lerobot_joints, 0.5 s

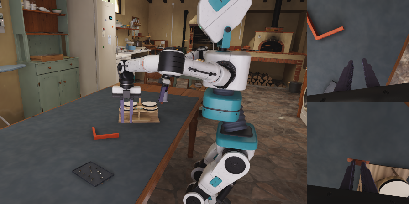R joints 105 58 -118 109 -92 63 26, 472 -268 846, 16 8 -98, -43 90 0, 17. L joints 116 58 -121 101 102 -79 153, 459 330 908, 0 0 -100, -91 -42 0, 27. Torso joints 324. Base. Camera 24 1240 1311, 30 -91 -29, -94 -33 4
{"right_j1.pos": 105.4, "right_j2.pos": 57.5, "right_j3.pos": -118.3, "right_j4.pos": 109.2, "right_j5.pos": -91.8, "right_j6.pos": 63.4, "right_j7.pos": 25.6, "right_grip.pos": 13, "left_j1.pos": 116.0, "left_j2.pos": 58.3, "left_j3.pos": -121.0, "left_j4.pos": 100.9, "left_j5.pos": 101.8, "left_j6.pos": -79.4, "left_j7.pos": 152.7, "left_grip.pos": 21, "t1.pos": 324.4, "forward.pos": 0.0, "left.pos": 0.0, "turn_left.pos": 0.0}

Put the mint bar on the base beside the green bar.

{"right_j1.pos": 105.3, "right_j2.pos": 42.2, "right_j3.pos": -116.6, "right_j4.pos": 100.6, "right_j5.pos": -94.7, "right_j6.pos": 67.2, "right_j7.pos": 69.3, "right_grip.pos": 0, "left_j1.pos": 115.9, "left_j2.pos": 58.3, "left_j3.pos": -121.0, "left_j4.pos": 100.8, "left_j5.pos": 101.7, "left_j6.pos": -79.2, "left_j7.pos": 152.7, "left_grip.pos": 21, "t1.pos": 325.6, "forward.pos": -0.1, "left.pos": 0.0, "turn_left.pos": 0.0}
